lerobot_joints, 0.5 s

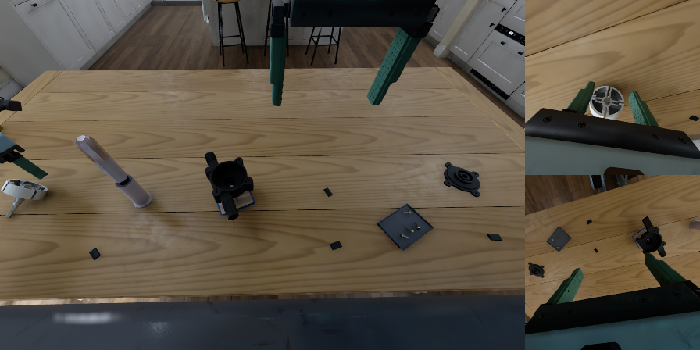R joints 136 23 -66 101 -69 115 -94, 425 -83 1109, 1 0 -100, 0 100 0, 110. L joints 108 67 -76 65 -95 89 -32, 533 592 838, 0 0 -100, -49 -87 0, 63. Torso joints 353. Base. Head -1 54. Camera 206 -1 1244, 59 -1 -81, -2 -100 0
{"right_j1.pos": 135.6, "right_j2.pos": 22.8, "right_j3.pos": -66.0, "right_j4.pos": 101.2, "right_j5.pos": -68.9, "right_j6.pos": 115.3, "right_j7.pos": -93.7, "right_grip.pos": 100, "left_j1.pos": 107.6, "left_j2.pos": 66.9, "left_j3.pos": -76.5, "left_j4.pos": 64.6, "left_j5.pos": -95.2, "left_j6.pos": 89.0, "left_j7.pos": -32.1, "left_grip.pos": 57, "t1.pos": 353.0, "forward.pos": 0.0, "left.pos": 0.0, "turn_left.pos": 0.0, "pan.pos": -1.1, "tilt.pos": 54.0}

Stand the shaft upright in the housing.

{"right_j1.pos": 135.6, "right_j2.pos": 22.8, "right_j3.pos": -66.0, "right_j4.pos": 101.2, "right_j5.pos": -68.9, "right_j6.pos": 115.3, "right_j7.pos": -93.7, "right_grip.pos": 100, "left_j1.pos": 105.7, "left_j2.pos": 67.7, "left_j3.pos": -76.7, "left_j4.pos": 65.1, "left_j5.pos": -94.9, "left_j6.pos": 86.9, "left_j7.pos": -32.4, "left_grip.pos": 21, "t1.pos": 353.0, "forward.pos": 0.0, "left.pos": 0.0, "turn_left.pos": 0.0, "pan.pos": -1.1, "tilt.pos": 54.0}
